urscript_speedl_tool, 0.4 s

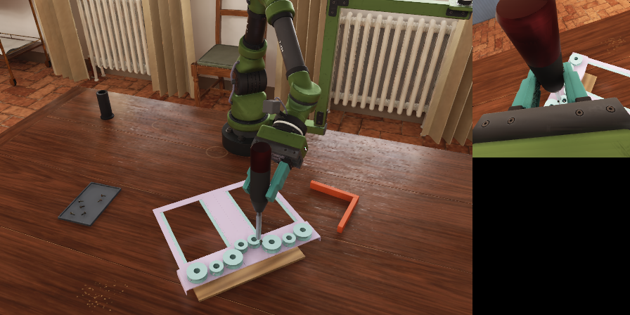R 37 493 583, -44 51 -74, -86 0 51, 38. Camera 1478, -1 58 81, 100 1 0

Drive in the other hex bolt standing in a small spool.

speedl(in_tool([-0.013, -0.008, 0.000, 0.00, 0.00, 0.00]), a=5)
rq_move(255)
